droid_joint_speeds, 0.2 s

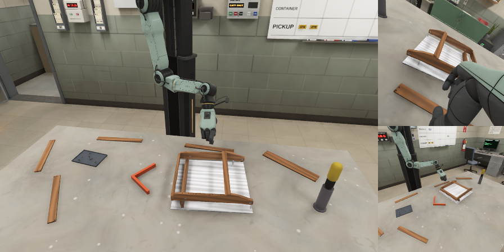R joints -88 5 93 -27 -75 65, 174 513 63, -10 10 -99, 88 46 -4, 27, tips 22 24 129, 22 88 130, 8 52 90, -14 49 80. Torso joints 730. Base. Camera 1011 1070 768, -64 -55 -53, -65 76 -1

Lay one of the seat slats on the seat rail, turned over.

[0.00, 0.00, -0.17, -0.02, 0.15, 0.08, 0.77, 0.000, 0.000, 0.000, 0.000, 0.000, 0.000, 0.000, 0.000, 0.000, 0.000, 0.000, 0.000, 0.000, 0.000, 0.000, 0.00]
